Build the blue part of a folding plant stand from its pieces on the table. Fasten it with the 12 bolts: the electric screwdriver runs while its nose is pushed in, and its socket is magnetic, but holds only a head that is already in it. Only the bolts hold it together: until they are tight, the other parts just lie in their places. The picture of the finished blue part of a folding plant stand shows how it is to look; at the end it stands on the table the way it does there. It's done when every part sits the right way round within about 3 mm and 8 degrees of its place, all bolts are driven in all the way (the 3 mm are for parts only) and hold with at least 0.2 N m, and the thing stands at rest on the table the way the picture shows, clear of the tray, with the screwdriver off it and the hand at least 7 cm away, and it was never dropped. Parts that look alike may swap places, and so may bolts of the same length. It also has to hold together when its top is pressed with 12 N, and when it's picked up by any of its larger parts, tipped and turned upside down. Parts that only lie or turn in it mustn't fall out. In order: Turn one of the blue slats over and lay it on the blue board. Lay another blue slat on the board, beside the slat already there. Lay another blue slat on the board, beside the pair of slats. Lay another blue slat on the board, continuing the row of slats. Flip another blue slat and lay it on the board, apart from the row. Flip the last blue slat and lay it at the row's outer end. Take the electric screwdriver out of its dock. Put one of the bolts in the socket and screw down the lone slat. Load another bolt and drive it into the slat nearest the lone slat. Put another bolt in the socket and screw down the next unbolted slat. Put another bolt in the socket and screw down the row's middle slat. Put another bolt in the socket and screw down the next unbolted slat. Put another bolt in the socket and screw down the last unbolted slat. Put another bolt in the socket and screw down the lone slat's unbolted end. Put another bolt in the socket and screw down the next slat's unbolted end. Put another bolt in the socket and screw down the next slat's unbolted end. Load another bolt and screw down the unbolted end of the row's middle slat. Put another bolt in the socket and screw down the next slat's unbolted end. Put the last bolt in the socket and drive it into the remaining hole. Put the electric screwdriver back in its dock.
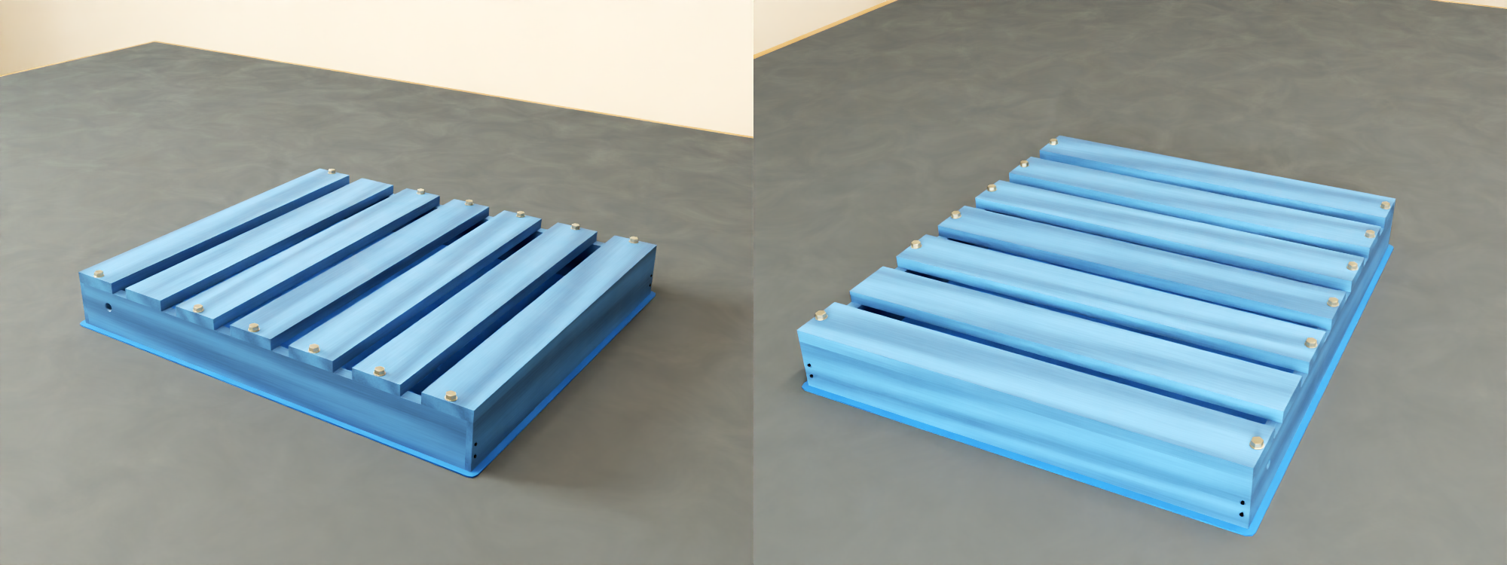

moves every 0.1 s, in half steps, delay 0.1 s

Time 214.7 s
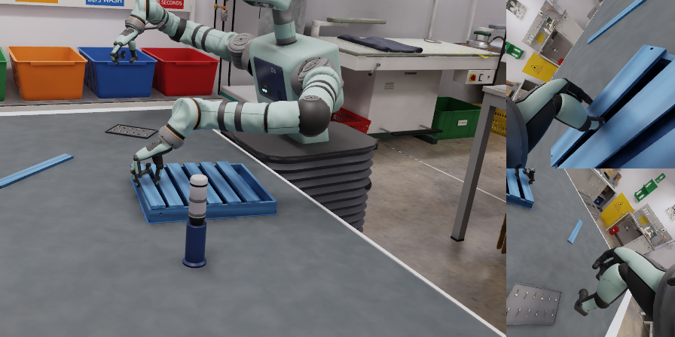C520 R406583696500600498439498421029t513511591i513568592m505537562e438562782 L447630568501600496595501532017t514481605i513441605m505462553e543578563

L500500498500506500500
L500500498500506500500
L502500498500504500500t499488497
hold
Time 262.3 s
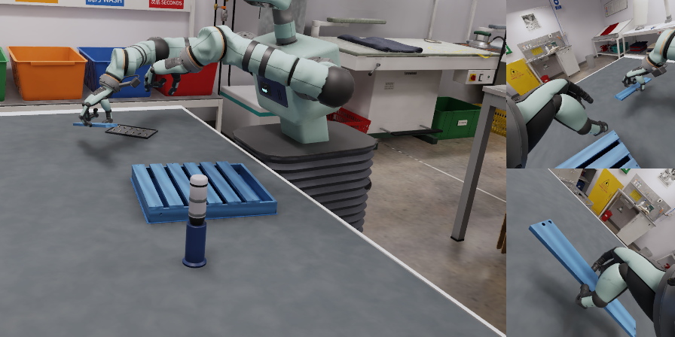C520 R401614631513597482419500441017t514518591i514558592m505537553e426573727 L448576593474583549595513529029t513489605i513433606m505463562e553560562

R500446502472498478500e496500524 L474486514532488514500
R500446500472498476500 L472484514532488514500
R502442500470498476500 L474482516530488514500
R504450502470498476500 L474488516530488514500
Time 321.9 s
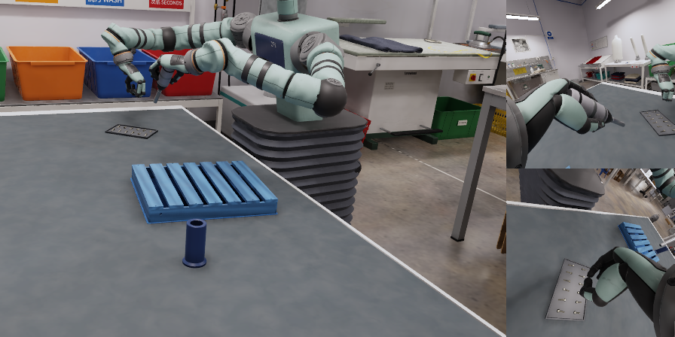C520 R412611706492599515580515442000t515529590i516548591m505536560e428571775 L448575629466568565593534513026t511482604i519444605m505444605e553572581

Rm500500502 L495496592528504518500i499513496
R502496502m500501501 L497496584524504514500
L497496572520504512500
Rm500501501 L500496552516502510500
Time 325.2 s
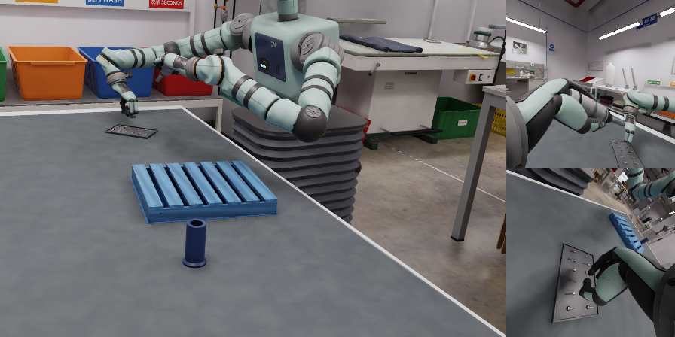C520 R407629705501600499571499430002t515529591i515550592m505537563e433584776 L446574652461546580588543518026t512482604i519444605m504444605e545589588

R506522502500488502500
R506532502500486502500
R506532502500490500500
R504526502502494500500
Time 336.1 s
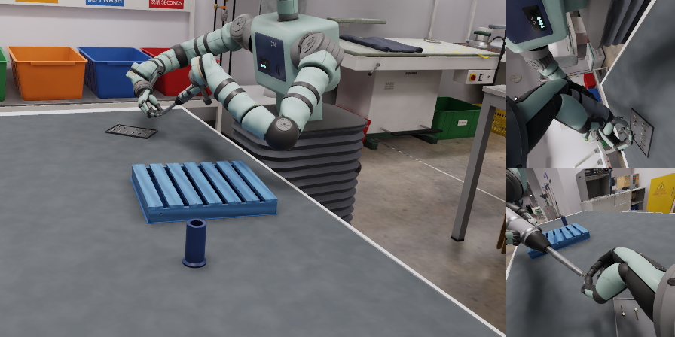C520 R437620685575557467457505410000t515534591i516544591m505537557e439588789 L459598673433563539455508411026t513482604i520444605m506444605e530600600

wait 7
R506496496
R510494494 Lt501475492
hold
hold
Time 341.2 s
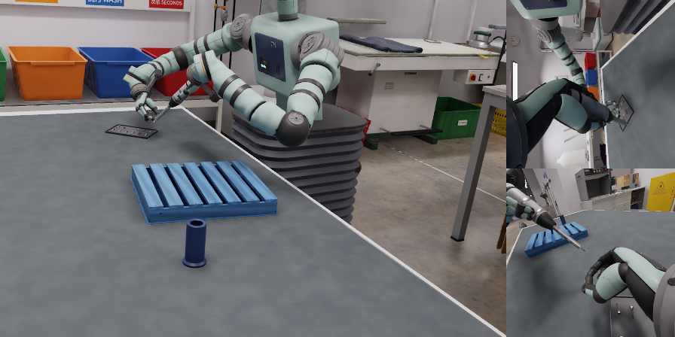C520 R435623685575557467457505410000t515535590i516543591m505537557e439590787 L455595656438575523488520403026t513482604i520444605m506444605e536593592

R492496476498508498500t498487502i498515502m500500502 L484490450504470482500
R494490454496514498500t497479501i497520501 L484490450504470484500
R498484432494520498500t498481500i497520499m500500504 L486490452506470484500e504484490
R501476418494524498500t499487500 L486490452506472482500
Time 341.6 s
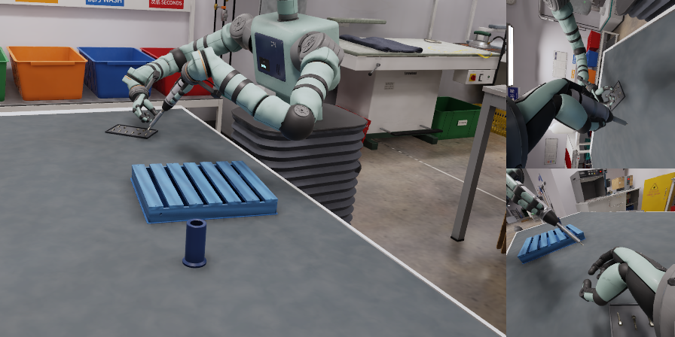C520 R434622677573555460450504414015t513520592i514559592m505537559e438591781 L451594645444582512514523404026t513482604i520444605m506444605e538588589

R503472412494528498500t500494499 L484490452504472482500
R503470410494528498500i500502500e476478440 L484490452504470482500
R503470408494528498500 L484490452504470484500
R505470408492528498500 L484490452504470484500
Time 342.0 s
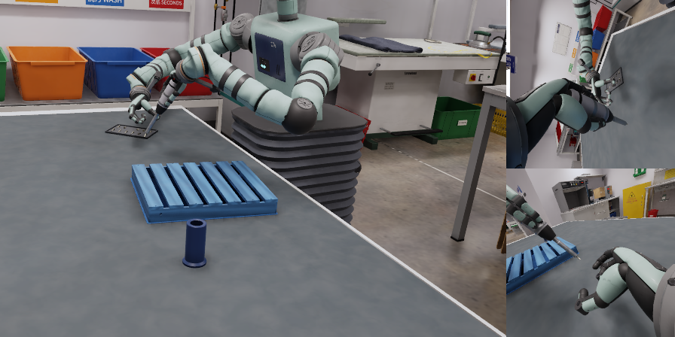C520 R433616654564551442432502427028t512511591i513568591m505537562e433587768 L447593632456590503541523412026t513482604i520444605m506444605e538582586

R505468408492526498500 L484490454504470482500
R503468408492528498500 L482488454504470482500
R501472410492530498500 L482490452506470482500
R501472408492530496500 L484490452506470482500
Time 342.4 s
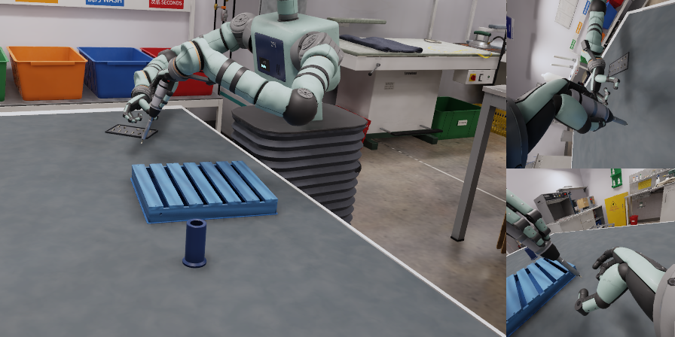C520 R433611635554546430421500439028t512511591i513568591m505537562e436593751 L444593623468595499561520423026t513482604i520444605m506444605e537576585

R503470408492528496500 L484488452504470484500
R503474416494526498500 L482488452504472484500
R501478430494524500500 L482488454504472482500
R500482450496518500500 L482490454504470482500
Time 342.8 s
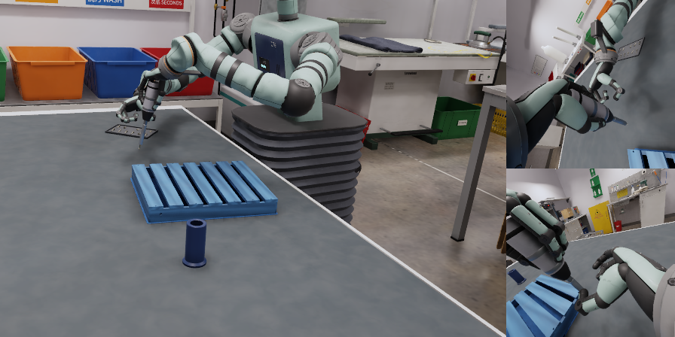C520 R433606615541541419411500455028t512511591i513568591m505537562e447600732 L440591611482598498579513440026t513482604i520444605m506444605e533570584

R502488470498512500500 L484492456502470484500
R502492488498508500500 L486496462502476486500
L488500470502480488500
L494506482502486492500
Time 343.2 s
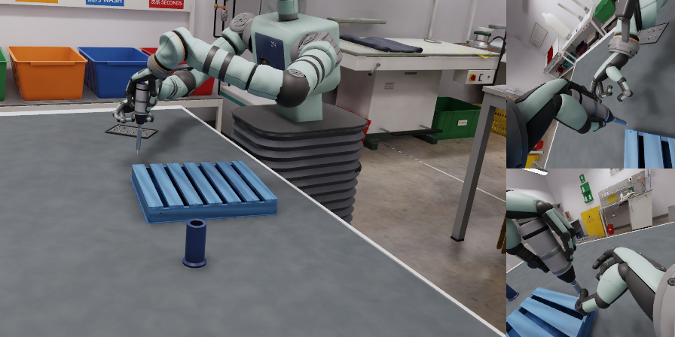C520 R433604609535540415407500462028t512511591i513568591m505537562e450601726 L436591601495600499590504457026t513482604i520444605m506444605e529566585

L498510494
L500510500498498500500
L500504502
hold
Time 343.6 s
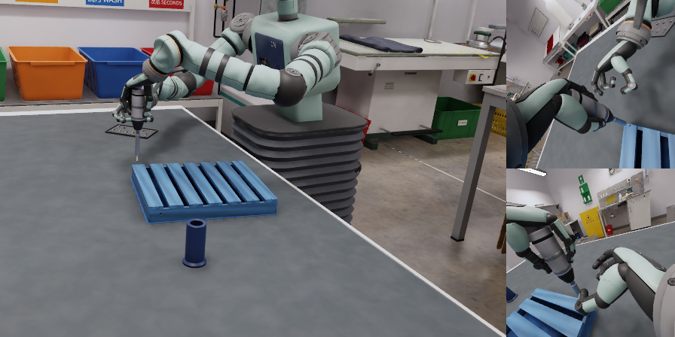C520 R433604609535540415407500462028t512511591i513568591m505537562e450601726 L436595599497600499592502462026t513482604i520444605m506444605e529567585

L502496504500500500500
hold
R502496502
hold
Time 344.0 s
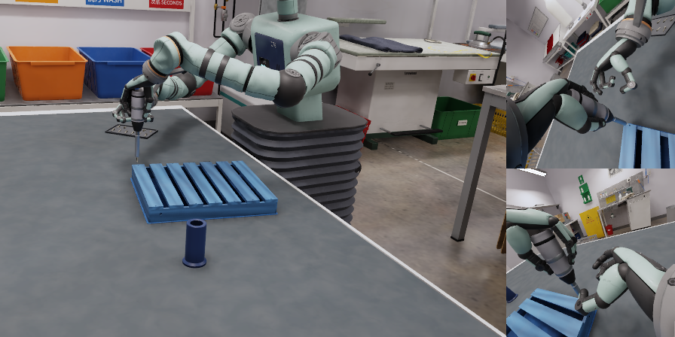C520 R433604609535540415407500462028t512511591i513568591m505537562e451601726 L436595599497600499592502462026t513482604i520444605m506444605e529567585

hold
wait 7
L502496502
L504500504
L506502504
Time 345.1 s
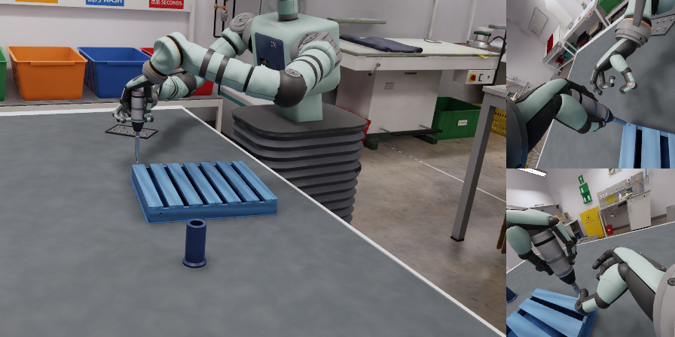C520 R433604609535540415407500462028t512511591i513568591m505537562e451601726 L436595599497600499592502462026t513482604i520444605m506444605e529567585

L506504504
hold
hold
Lt503475492
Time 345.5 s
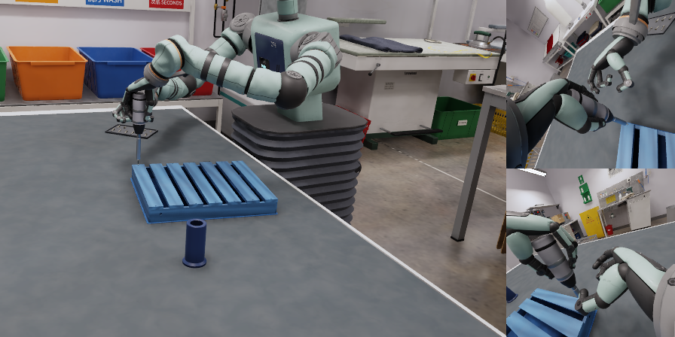C520 R433604609535540415407500462028t512511591i513568591m505537562e451601726 L436597599497600499592502462026t513482604i520444605m506444605e530568585

hold
hold
hold
Lt502475492
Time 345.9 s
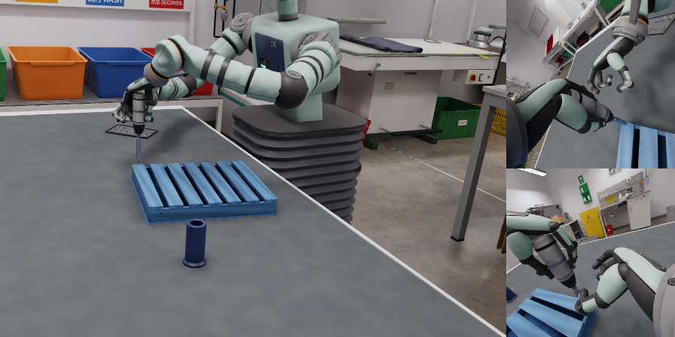C520 R433604609535540415407500462028t512511591i513568591m505537562e451601726 L436597599497600499592502462026t513482604i520444605m506444605e530568585

hold
L502496502
L502500502
L502502504
L500500504
hold
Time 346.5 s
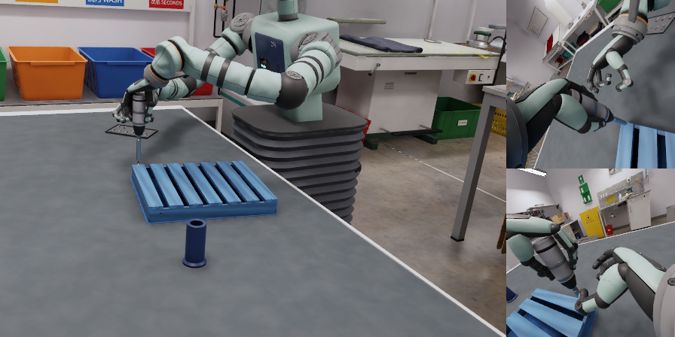C520 R433604609535540415407500462028t512511591i513568591m505537562e451601726 L436598599497600499592502462026t513482604i520444605m506444605e530568585

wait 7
Li498512496
hold
hold
hold
hold
hold
R502496500 L502496502
R506498496
R510504488 L502496502
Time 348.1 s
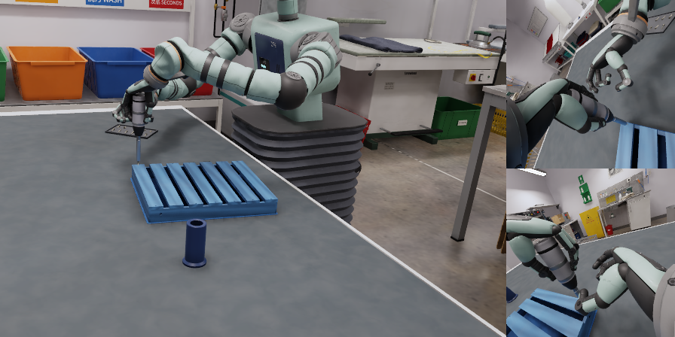C520 R433604608535540415407500462028t512511591i513568591m505537562e451601726 L436598599497600499592502462026t513482604i520444605m506444605e530569585

R512508476 L502498502
R516510470 L502498502
R516512470 L502500502
R514510472
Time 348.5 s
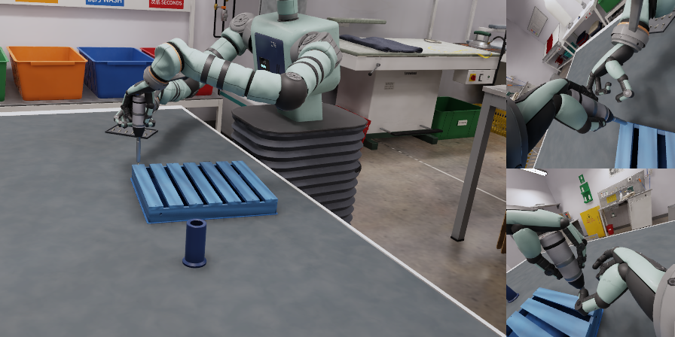C520 R436607602535540415407500462028t512511591i513568591m505537562e455599719 L436599599497600499592502462026t513482604i520444605m506444605e530569585

R512506480 L500498504
R510504488 Lt501475492
R506500494
R504498498
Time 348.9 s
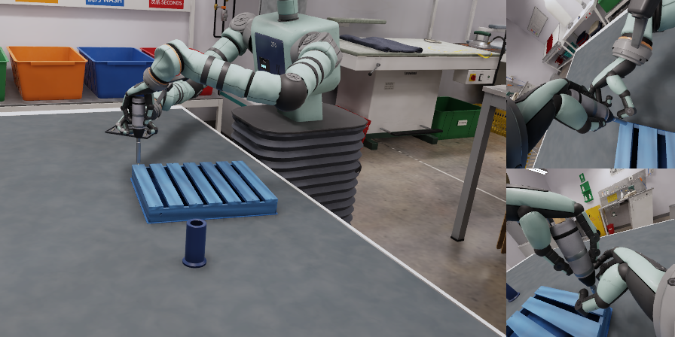C520 R438609597535540415407500462028t512511591i513568591m505537562e457598715 L436599599497600499592502462026t513482604i520444605m506444605e530569585

Lt502475492
hold
Rt501502500i500498500
Rt501505500i500495500 Lt503475492
hold
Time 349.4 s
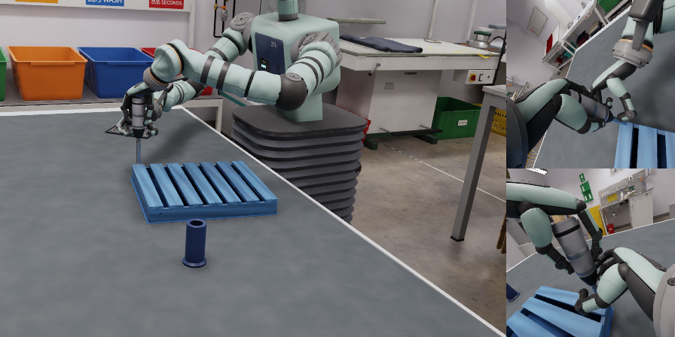C520 R438609597535540415407500462027t513512591i513567591m505536562e457598715 L436599599497600499592502462026t512482604i520444605m506444605e530569585

Rt501504500i501495500
Ri501495500
Ri500495500
Rt499496500i500495500
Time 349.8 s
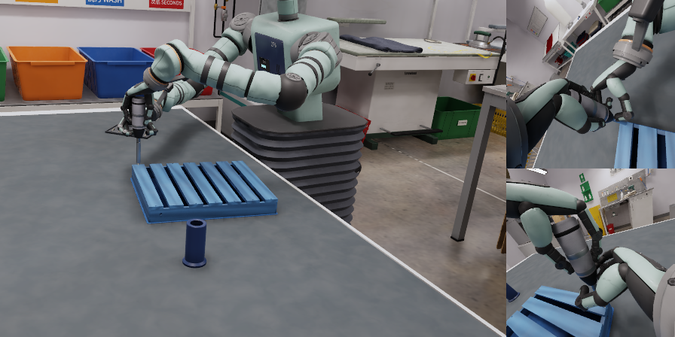C520 R438609597535540415407500462019t514517591i514560591m505536562e457598715 L436599599497600499592502462026t513482604i520444605m506444605e530569585

Rt499496500i500495500
Rt500500499i500499500
Rt501507499i501495498m500500499
Rt501512497i502491495m500500497
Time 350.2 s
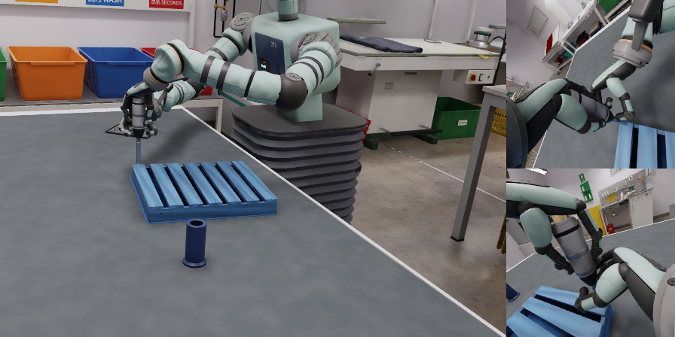C520 R438609597535540415407500462020t513515590i514558592m505536562e457598715 L436599599497600499592502462026t513482604i520444605m506444605e530569585

Rt501514496i503487493
Rt501510497m500500497
R502494504t501511497i502487494m500500497
Ri502486494
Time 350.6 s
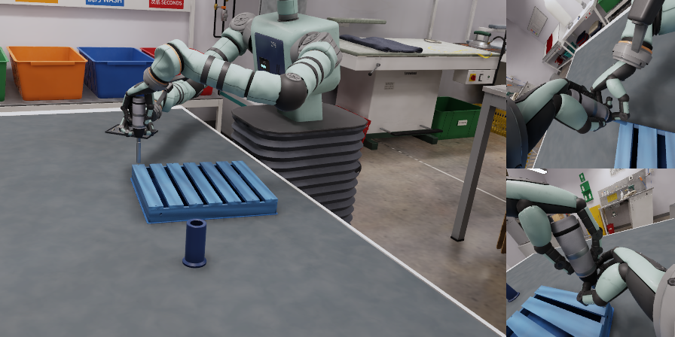C520 R438610597535540415407500462011t514523589i515555590m505537558e457598715 L436599599497600499592502462026t514482604i520444605m506444605e530569585

Rt501511497m500500497
hold
Ri502486493m500500498
Rt501511496m500501498
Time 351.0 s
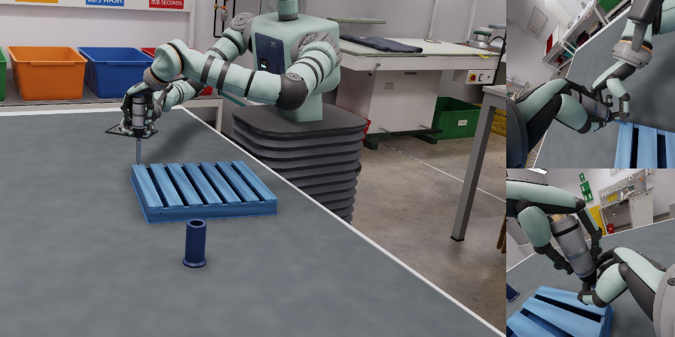C520 R438610597535540415407500462010t514523590i516555591m505537554e457598715 L436599599497600499592502462026t514482604i520444605m506444605e530569585

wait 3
Rt502511495m500500499 L502498502t501478494i498510497m499510496
Lt500491498i499504499m500504499
Lt500501500i500499500m500499500
Lt500501500
Lt500501500i500498500m500498500
Lt500501500i500498500m500498500
Lt500504500i500495500m500495500
Lt500503500m500495500
